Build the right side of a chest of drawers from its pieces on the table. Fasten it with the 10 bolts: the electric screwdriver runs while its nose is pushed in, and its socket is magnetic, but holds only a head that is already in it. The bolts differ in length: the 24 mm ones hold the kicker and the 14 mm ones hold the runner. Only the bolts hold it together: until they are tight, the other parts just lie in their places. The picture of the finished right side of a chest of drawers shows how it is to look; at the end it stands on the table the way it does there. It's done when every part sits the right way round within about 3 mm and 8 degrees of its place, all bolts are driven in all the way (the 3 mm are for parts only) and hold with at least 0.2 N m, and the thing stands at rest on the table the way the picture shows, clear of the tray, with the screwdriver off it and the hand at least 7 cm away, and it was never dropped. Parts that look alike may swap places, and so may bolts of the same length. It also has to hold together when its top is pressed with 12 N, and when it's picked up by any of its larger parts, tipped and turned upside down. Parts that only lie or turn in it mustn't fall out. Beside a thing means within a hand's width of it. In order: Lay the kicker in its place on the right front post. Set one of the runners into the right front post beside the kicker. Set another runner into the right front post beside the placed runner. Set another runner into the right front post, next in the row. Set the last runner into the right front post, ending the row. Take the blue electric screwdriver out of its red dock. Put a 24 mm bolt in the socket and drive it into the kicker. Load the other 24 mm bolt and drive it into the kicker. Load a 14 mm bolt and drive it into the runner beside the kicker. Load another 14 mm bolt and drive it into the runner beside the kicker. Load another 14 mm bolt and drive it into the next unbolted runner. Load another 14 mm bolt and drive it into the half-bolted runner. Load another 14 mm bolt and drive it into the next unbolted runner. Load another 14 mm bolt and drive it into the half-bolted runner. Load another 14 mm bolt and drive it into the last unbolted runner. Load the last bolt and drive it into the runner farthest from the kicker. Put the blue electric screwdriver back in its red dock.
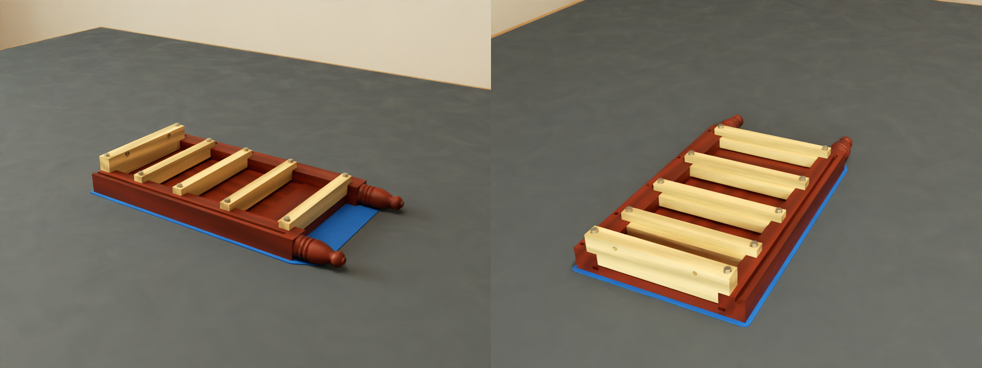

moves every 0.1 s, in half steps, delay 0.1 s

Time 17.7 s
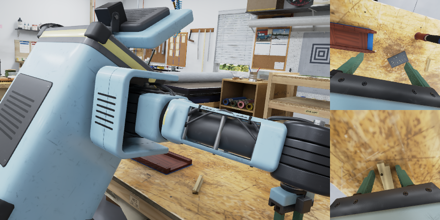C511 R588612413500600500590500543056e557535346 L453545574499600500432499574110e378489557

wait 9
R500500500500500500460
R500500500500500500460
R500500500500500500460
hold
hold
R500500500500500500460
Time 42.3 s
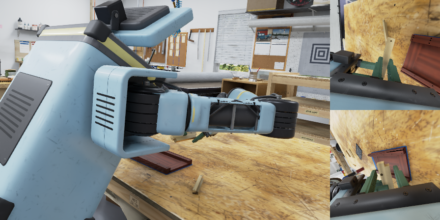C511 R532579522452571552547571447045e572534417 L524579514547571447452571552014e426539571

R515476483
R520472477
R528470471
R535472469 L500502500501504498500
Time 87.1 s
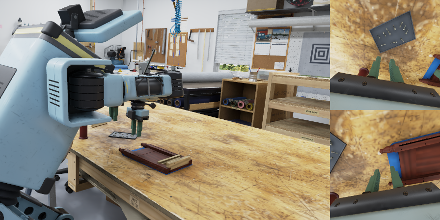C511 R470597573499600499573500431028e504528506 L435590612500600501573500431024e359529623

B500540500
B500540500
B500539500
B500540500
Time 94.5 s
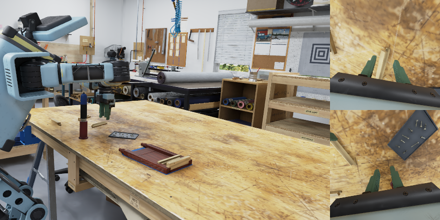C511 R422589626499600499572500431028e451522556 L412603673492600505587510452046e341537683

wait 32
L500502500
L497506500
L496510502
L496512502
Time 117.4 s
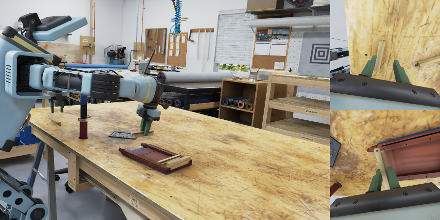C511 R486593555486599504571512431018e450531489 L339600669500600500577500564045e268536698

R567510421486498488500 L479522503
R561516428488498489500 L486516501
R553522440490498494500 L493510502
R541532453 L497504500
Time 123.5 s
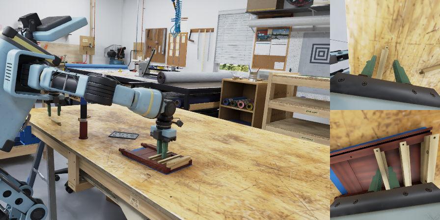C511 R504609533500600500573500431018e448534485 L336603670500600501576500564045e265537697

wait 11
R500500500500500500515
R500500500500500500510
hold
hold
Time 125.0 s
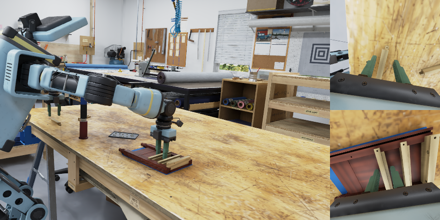C511 R504609534500600500573500431028e448534485 L336603670500600501576500564045e265537697

hold
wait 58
L499502502
L496504502
L493508502
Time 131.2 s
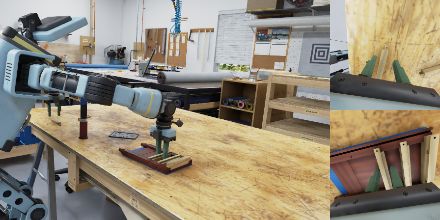C511 R504609533500600500573500431028e448534485 L335604670500600501576500564045e264537697

L493510502
L493510502
L494508500500498500500
L496508499
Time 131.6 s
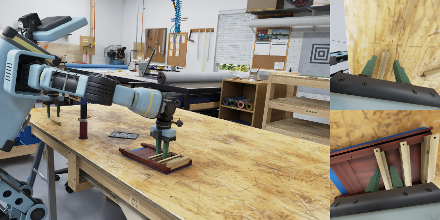C511 R504609533500600500573500431028e448534485 L334606670500600501576500565045e263537696

L497510500
L499512502
L502512501
L500512500
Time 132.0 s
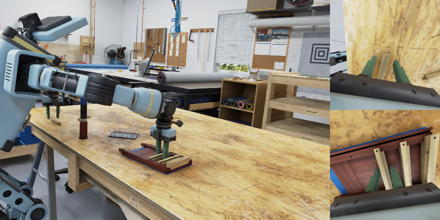C511 R504609533500600500573500431028e448534485 L334608670500600501576500565045e263538696

L500512500
L500510500
L500508500
L500510500
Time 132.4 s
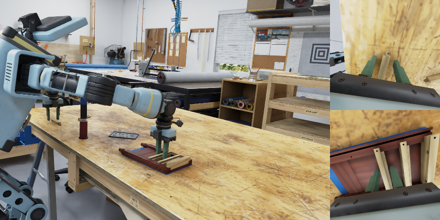C511 R504609533500600500573500431028e448534485 L334611670500600501576500565045e263539696

L500510500
L500508500
hold
hold
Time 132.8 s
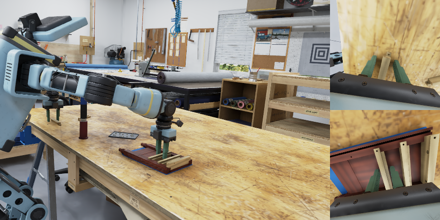C511 R504609533500600500573500431028e448534485 L334612670500600501576500565045e263540696

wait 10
L500500500500500500460
L500500500500500500460
L500500500500500500460
L500500500500500500469
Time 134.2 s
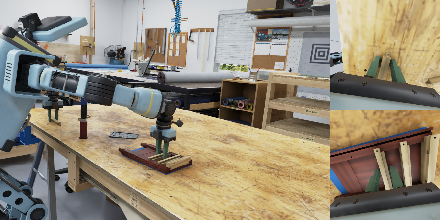C511 R504609533500600500573500431028e448534485 L334612670500600501576500565018e263539696

hold
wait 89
R500498500 L500498500
R499490502 L500492500
R499476502 L499482502
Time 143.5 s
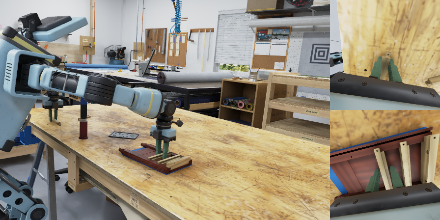C511 R504608534500600500573500431028e448533484 L334611670500600501576500565018e263539696

R497458503502500501500 L499470502e496482502
R491450511505500504508 L503462500498498499500
R476456527508500509500 L508456497497496497500
R460464545514502515500 L515458492491490495500
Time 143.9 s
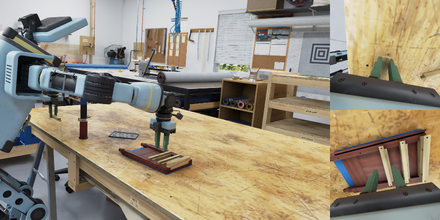C511 R501598537496600503572505431036e447532483 L334603670501600500575500566018e262536696

R445476563521502521500e502492504 L529468485484482488500
R437484575526502525500 L540476479478474483500
R431488581527502527500 L551480475473466482500
R429488581527500527500 L555484471468464482500
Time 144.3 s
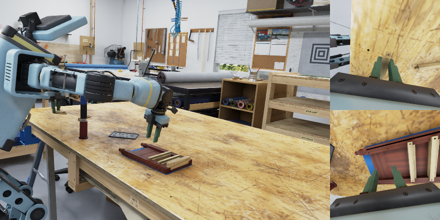C511 R488594552479596521568530433036e448532484 L342598666513598485561504579018e262534696

R429482581529500528500 L558482471465464482500
R429482581529502528500 L556482472462464483500
R431482581527502527500e506504511 L555482474461464484500
R433482579527502527500 L555482474461466487500
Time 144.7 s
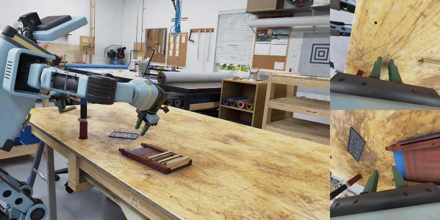C511 R473590571461583540559556442036e449533486 L355594659531588465538522590018e263536696

R434480581527502527500 L555480471460468488500
R434478581527502527500 L556478472458470490500
R433480579527502527500 L555480474456472493500e517510505
R431480578527502527500 L554478475454474494500
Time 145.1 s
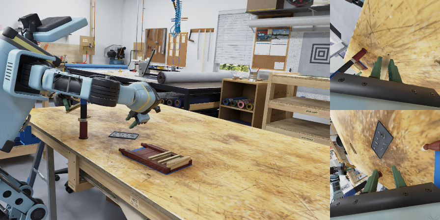C511 R458585589447564556545577455036e451536491 L367589653546571448520549585018e267539697

R431482575529502528500 L554478475453476493500
R432482574529500528500 L554478475451478495500
R435480574527500527500 L552478477452480497500
R437478575527502527500e505534539 L552476477450482499500
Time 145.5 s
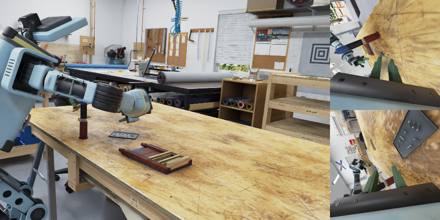C511 R443581605437538567527592473036e452543497 L379584647558548434508577563018e272546697

R438478573527502527500 L552476477449484500500
R438478571526502525500 L551478478449486500500
R438478571526502525500 L551478475448488499500
R442480569523500523500 L551476475449492500500e533576478
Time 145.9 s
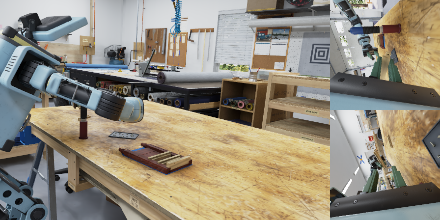C511 R429576622433511573508599492036e452553507 L390579641565521427502596529018e279557695

R449486561515500516500 L548478476456494501500e535580472
R457492552508500509500 L542482476465496501500e533570468
R460496542505500504500 L535486475476498500500
R467500535 L527492478487500499500e526534480
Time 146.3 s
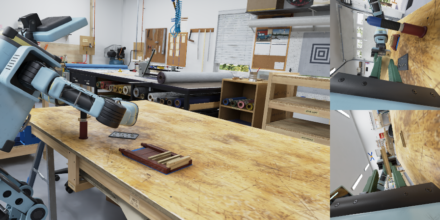C511 R419574634432500573500600500036e451561518 L400575636567502426500600502018e287571689

R476504524 L517498483
R485502514 L508500488e508516491
R495502506 L502500494
hold
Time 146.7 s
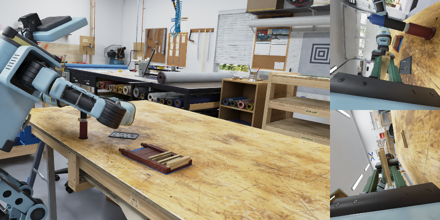C511 R416574638432500573500600500036e451562521 L402574633567500426500600500018e289575687

hold
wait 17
R497500500
R493500505500502500500
R488500508
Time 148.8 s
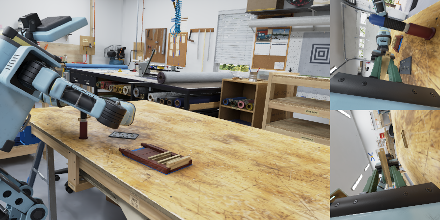C511 R415574638432500573500600500036e451562521 L402574633567500426500600500018e289575687

R484500510
R482500514
R483500517
R483500517
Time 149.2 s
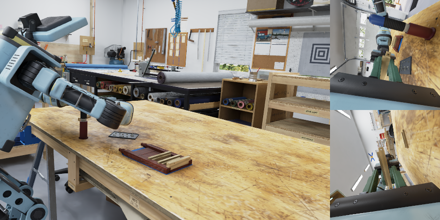C511 R412574641433500574500600500036e451563524 L402574633567500426500600500018e289575687

R488502514
R493502508e503494508
hold
hold
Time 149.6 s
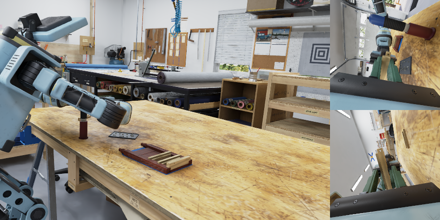C511 R410575643433500574500600500036e451563526 L402574633567500426500600500018e289575687

hold
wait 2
R500500500500500500464
hold
hold
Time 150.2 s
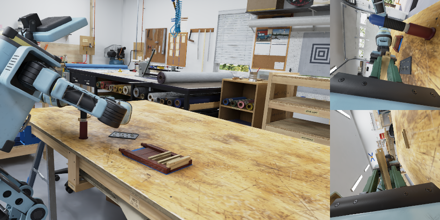C511 R410575643433500574500600500024e451563526 L402574633567500426500600500018e289575687

hold
hold
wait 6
L500500500500500500516
hold
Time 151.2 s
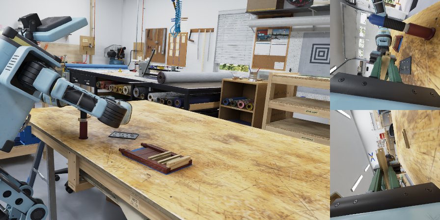C511 R410575643433500574500600500018e451563526 L402574633567500426500600500018e289575687

hold
hold
hold
hold
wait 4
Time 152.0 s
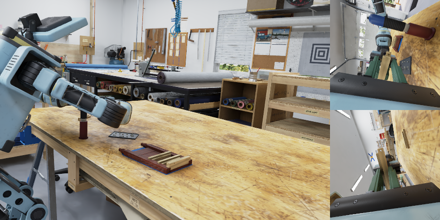C511 R410575643433500574500600500018e451563526 L402574633567500426500600500034e289575687

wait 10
L499500502
L495500506
L487500512
L479500521
L472500529
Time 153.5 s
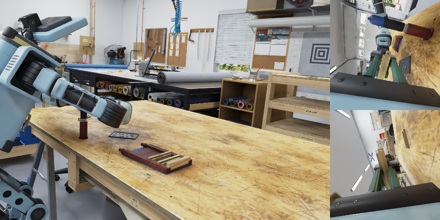C511 R410575643433500574500600500018e451563526 L400574636567500426500600500034e286575688

L469500532502500501500
R504502495501500496500 L471502536503500505512
R512504486503500484500 L472508534507500514500
R524508470511500467500 L477512533511498521500
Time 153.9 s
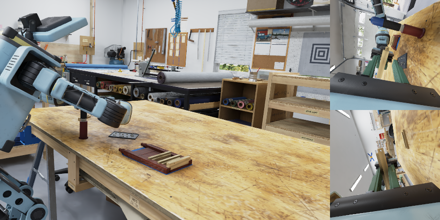C511 R411575642433503574505600501018e452561525 L393575644567506426495600503046e279570689

R538512454518498446500 L483514528514498526500
R549518442521494433500 L489518528516498530500
R554520436521490428500 L488520529518498534500
R554520433519484426500 L486520528518496534500
